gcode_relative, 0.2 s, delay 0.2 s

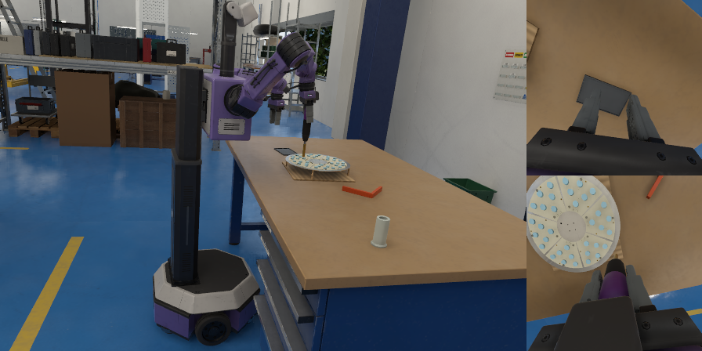R 385 -149 273, 17 -2 -99, -17 -99 0, 35. L 401 332 173, 0 0 -100, -26 96 0, 40. Base. Camera -311 -1701 523, 30 91 -29, 95 -29 8

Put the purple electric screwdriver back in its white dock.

T1 G91 G1 X-0.8 Y-48.6 Z1.2 A0.3 B0.0 C-6.0 S0.1
